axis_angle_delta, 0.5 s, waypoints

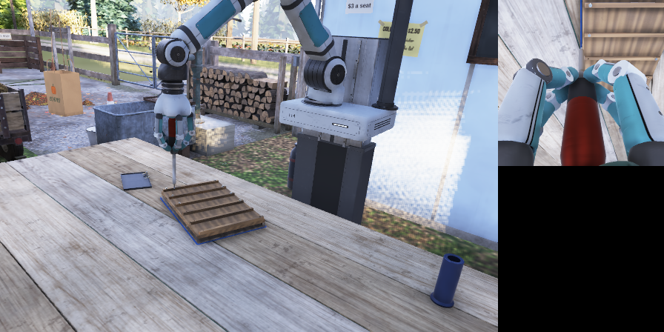R 597 -165 985, 1 0 -100, -28 96 0, 20, tips 0 -19 145, 18 -6 145, 11 14 145, -10 14 145, -17 -6 146. Base. Camera 1224 613 1293, -73 -59 -34, -64 77 5

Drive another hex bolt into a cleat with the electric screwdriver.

position: 0.0 0.0 0.1; rotation: -0.14 -0.99 0.00 0.1; gripper: 0.5; thumb: 0.1 1.9 -1.2; index: -2.8 1.2 -2.2; middle: -1.3 -2.1 -1.6; ring: 1.8 -2.4 -2.2; little: 2.6 0.7 -1.8
base: 0.0 5.9 0.0
